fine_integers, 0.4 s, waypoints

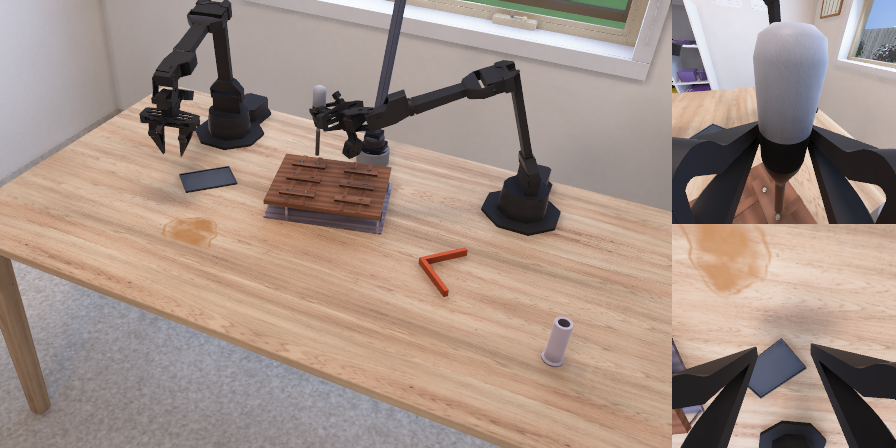R 448 -396 155, 0 0 -100, 19 -98 0, 48. L 192 -100 232, -35 -90 -25, -93 37 -1, 36. Camera 1721 614 1085, -74 -31 -59, -42 91 4
44800,-39570,15547,31245,2951,-36,4814,19201,-9970,23180,10687,-15845,8412,3599

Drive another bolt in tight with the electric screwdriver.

44752,-39526,15626,31217,2947,-45,4795,19153,-10309,22202,10687,-15845,8412,2654
